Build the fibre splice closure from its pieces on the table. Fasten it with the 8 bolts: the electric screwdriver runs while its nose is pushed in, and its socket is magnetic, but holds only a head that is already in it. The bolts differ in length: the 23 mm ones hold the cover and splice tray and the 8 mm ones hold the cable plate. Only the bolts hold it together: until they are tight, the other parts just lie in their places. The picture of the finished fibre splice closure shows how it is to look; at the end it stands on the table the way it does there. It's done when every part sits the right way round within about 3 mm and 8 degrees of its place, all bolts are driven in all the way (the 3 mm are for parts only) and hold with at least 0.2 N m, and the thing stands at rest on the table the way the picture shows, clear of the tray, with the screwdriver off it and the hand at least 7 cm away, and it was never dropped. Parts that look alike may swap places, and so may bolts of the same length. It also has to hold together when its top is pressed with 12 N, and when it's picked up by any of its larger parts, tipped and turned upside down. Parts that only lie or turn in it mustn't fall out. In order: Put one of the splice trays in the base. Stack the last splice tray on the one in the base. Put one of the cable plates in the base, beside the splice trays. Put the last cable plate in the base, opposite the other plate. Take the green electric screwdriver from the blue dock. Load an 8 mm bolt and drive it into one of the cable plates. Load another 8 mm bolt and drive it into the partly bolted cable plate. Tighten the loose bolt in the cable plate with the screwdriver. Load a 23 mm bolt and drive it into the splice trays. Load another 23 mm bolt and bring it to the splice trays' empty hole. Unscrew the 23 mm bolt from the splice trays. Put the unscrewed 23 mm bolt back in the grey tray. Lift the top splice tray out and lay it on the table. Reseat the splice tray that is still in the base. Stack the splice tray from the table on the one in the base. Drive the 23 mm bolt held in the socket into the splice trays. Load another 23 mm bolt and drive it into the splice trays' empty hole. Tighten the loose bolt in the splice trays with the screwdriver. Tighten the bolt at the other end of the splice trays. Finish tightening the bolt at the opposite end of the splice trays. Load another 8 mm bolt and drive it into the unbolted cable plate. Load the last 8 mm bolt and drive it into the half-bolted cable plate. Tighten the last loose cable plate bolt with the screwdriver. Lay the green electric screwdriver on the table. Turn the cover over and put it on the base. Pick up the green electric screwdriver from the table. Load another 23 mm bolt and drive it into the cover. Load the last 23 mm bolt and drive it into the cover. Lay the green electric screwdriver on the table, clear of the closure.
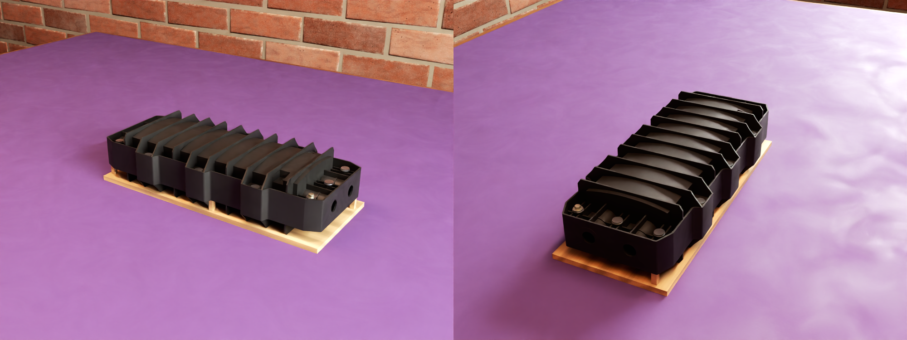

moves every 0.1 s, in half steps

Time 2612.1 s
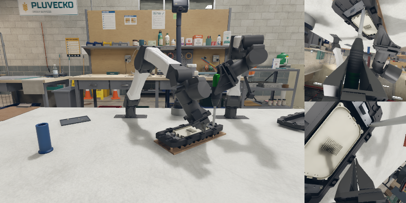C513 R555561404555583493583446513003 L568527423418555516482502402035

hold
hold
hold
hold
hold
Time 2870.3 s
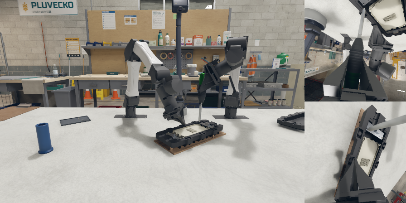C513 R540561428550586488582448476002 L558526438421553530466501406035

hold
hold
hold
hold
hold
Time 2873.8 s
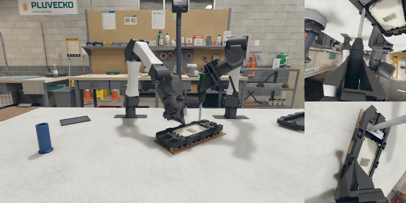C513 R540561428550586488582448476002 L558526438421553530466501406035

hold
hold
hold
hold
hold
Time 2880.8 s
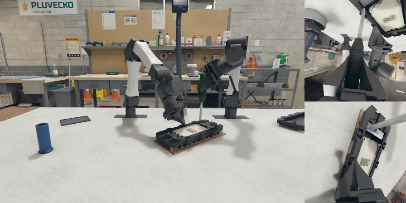C513 R540561428550586488582448476002 L558526438421554529467502406035

hold
hold
hold
hold
hold
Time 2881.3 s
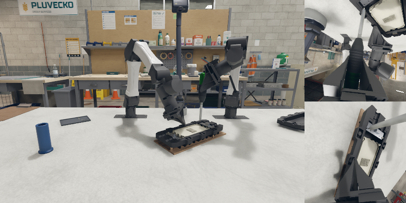C513 R540561428550586488582448476002 L558526438421554529467502406035

hold
hold
hold
hold
hold
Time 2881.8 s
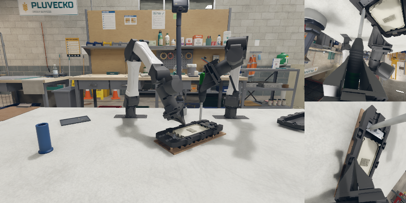C513 R540561428550585488582448476002 L558526438421554529467502406035

hold
hold
hold
hold
hold
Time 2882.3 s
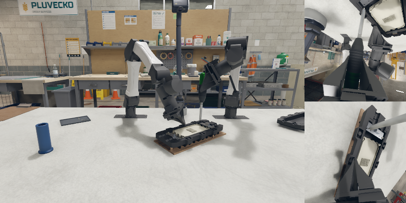C513 R540561428550585488582448476002 L558526438421554529467502406035

hold
hold
hold
hold
hold
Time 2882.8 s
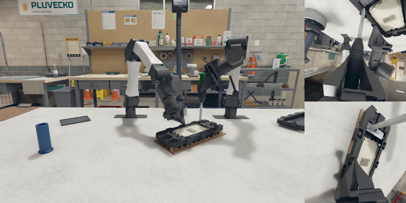C513 R540561428550585488582448476002 L558526438421554529467502406035

hold
hold
hold
hold
L496468502490500508500
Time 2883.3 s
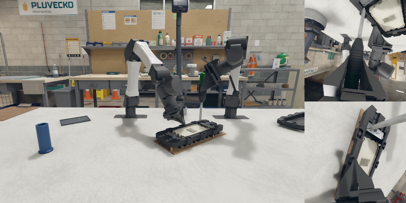C513 R540561428550585488582448476002 L558526438421554529467502406035

L498466500486502508500
L496464502488502510500
L490458504490502514500
L488456506492502516500
hold
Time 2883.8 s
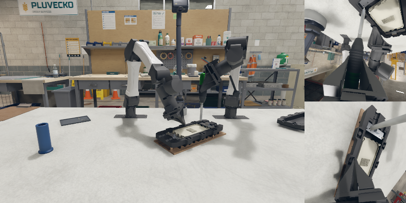C513 R540561428550585488582448476002 L559526438421555528467502406035

L488456506
hold
hold
hold
hold
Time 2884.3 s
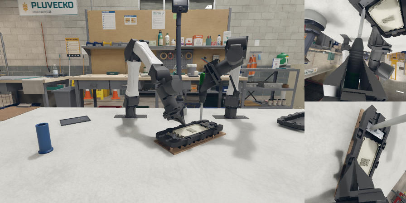C513 R540561428550585488582448476002 L559526438421555528467502406035

hold
hold
hold
hold
hold
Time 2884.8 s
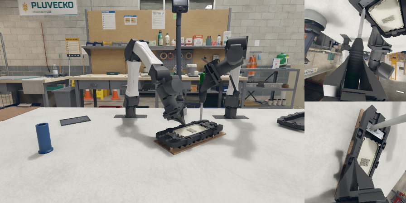C513 R540561428550585488582448476002 L559526438421555528467502406035

hold
hold
hold
hold
hold
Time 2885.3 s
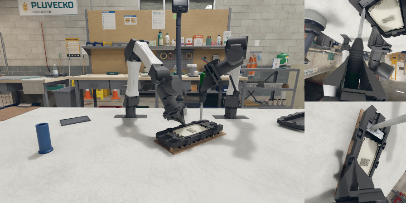C513 R540561428550585488582448476002 L559526438421555528467502406035

hold
hold
hold
hold
hold
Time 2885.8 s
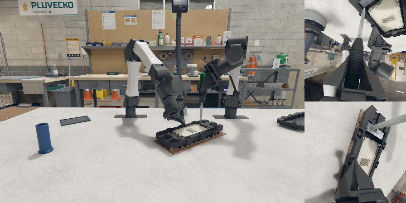C513 R540561428550585488582448476002 L558526438421555528467502406035

hold
hold
hold
hold
hold
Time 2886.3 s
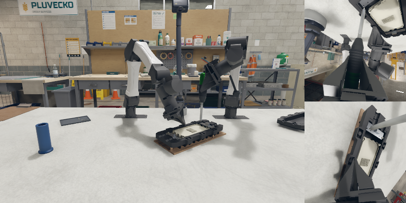C513 R540561428550585488582448476002 L558526438421555528467502406035

hold
hold
hold
hold
hold
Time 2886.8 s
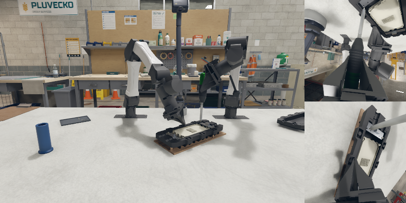C513 R540561428550585488582448476002 L558526438421555528467502406035

hold
hold
hold
hold
hold
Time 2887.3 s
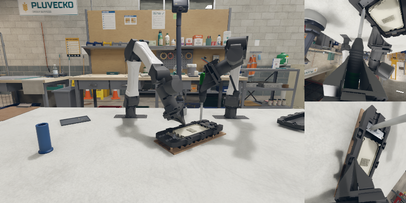C513 R540561428550585488582448476002 L558526438421555528467502406035

hold
hold
hold
hold
hold
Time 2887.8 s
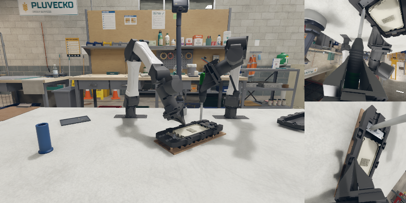C513 R540561428550585488582448476002 L558526438421555528467502406035

L488462504494502514500
L486476500500502512500
L484488498504502510500
L484494496506502508500
L484496494
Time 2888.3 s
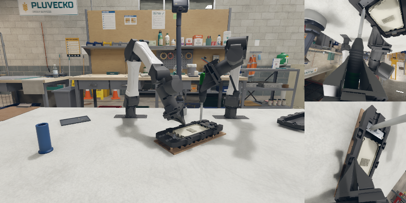C513 R540561428550585488582448476002 L558527438422555529467502406035

L484494496506502508500
hold
hold
hold
hold
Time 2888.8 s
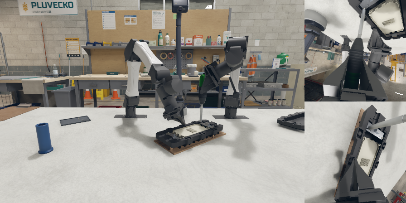C513 R540561428550585488582448476002 L558528438422555530467505406035

hold
hold
hold
hold
hold
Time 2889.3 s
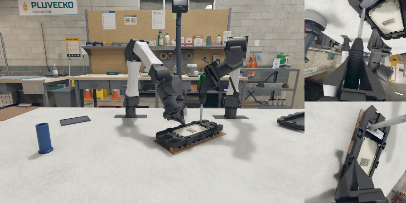C513 R540561428550585488582448476002 L558528438422555530467505406035

hold
hold
hold
hold
hold
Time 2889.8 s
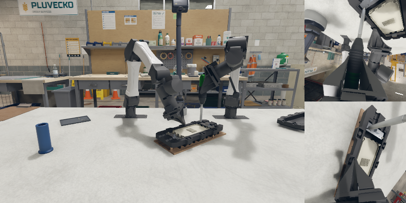C513 R540561428550585488582448476002 L558528438422555530467505406035

hold
hold
hold
hold
hold
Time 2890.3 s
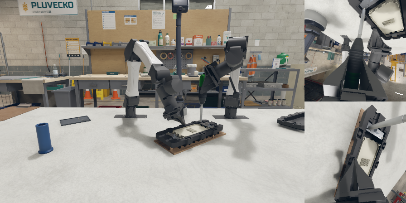C513 R540561428550585488582448476002 L558528438422555530467505406035

hold
hold
hold
hold
hold
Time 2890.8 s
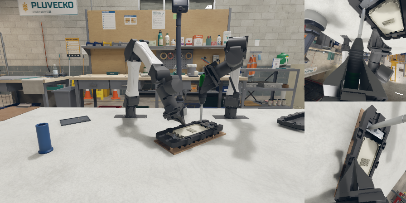C513 R540561428550585488582448476002 L558528438422555530467505406035

hold
hold
hold
hold
hold
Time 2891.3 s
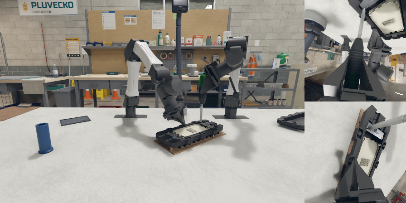C513 R540561428550585488582448476002 L558528438422555530467505406035

hold
hold
hold
hold
hold
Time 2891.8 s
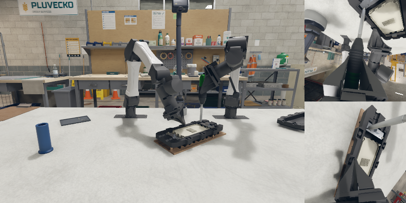C513 R540561428550585488582448476002 L558528438422555530467505406035

hold
hold
hold
hold
hold
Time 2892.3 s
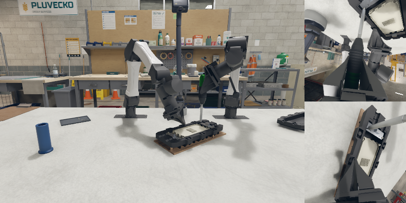C513 R540561428550585488582448476002 L558528438422555530467505406035

hold
hold
hold
hold
hold
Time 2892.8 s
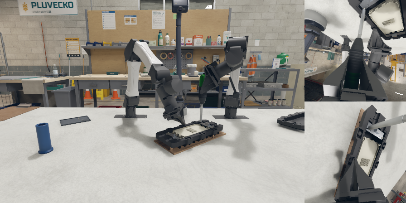C513 R540561428550585488582448476002 L558528438422555530467505406035

hold
hold
hold
hold
hold
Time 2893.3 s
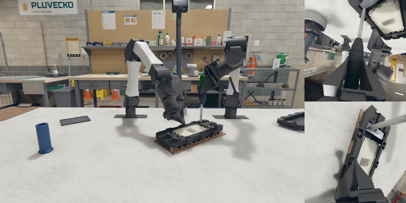C513 R540561428550585488582448476002 L558528438422555530467505406035

hold
hold
hold
hold
hold
